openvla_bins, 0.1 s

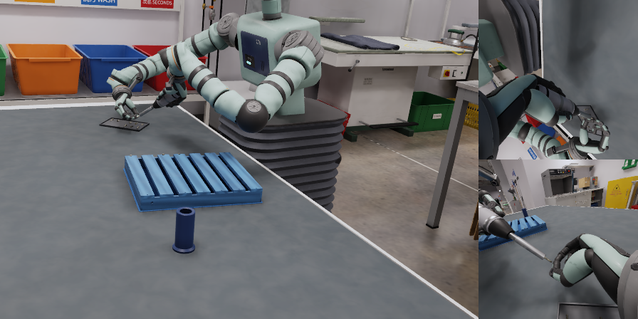R -346 -133 1757, 66 74 -14, -46 24 -85, 0, tips 15 35 90, 16 44 91, 5 37 57. L -239 -189 1688, -75 37 55, -66 -33 -68, 25, tips 13 -18 104, 21 -55 105, 4 -56 106. Base. Camera 567, 9 -93 -35

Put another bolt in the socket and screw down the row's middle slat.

128 128 128 128 128 128 0 128 128 128 128 128 128 128 128 128 129 128 127 128 128 128 34 128 128 128 128 128 128 128 128 128 128 128 128
